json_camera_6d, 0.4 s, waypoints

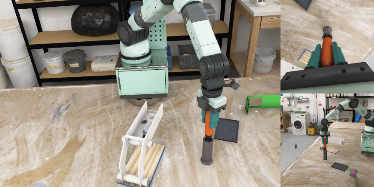R 249 101 967, 8 84 54, 48 44 -76, 30. Camera 1579, -8 -84 -54
{"arm": {"position": [0.249, 0.101, 0.967], "rotation": [0.873, -0.321, 0.367, 0.481, 0.441, -0.758], "gripper": 0.030}}

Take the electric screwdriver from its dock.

{"arm": {"position": [0.246, 0.062, 0.940], "rotation": [0.873, -0.321, 0.367, 0.481, 0.441, -0.758], "gripper": 0.000}}
